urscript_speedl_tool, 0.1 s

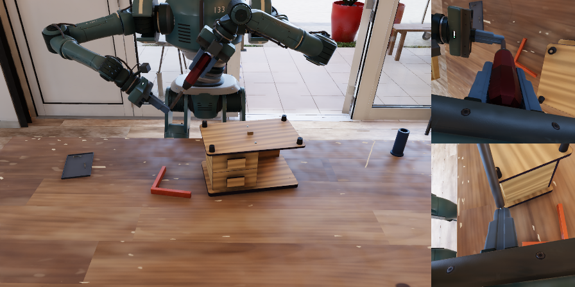R -163 520 1054, 76 65 -1, -1 0 -100, 0. L -54 384 1050, -58 82 0, 82 57 -5, 31. Base. Camera 753, 0 53 85, 100 0 0

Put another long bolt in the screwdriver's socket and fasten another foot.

speedl(in_tool([0.000, 0.000, 0.000, 0.00, 0.00, 0.00]), a=5) # right
rq_move(213) # right
speedl(in_tool([0.000, 0.000, 0.000, 0.00, 0.00, 0.00]), a=5) # left
rq_move(255) # left
set_base([0.000, 0.000, 0.00])
